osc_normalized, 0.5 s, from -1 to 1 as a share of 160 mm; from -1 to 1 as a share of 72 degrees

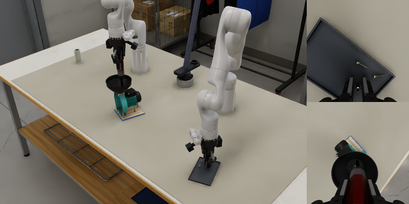R 455 -16 304, 0 1 -100, 87 50 1, 30. L 466 537 29, 0 0 -100, -51 -86 0, 12. Camera 1416 1238 1095, -57 -61 -54, -71 70 -4

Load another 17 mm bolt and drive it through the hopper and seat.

[0.000, 0.000, 0.000, 0.000, 0.000, 0.000, 0.55, 0.000, 0.000, 0.000, 0.000, 0.000, 0.000, 0.71]
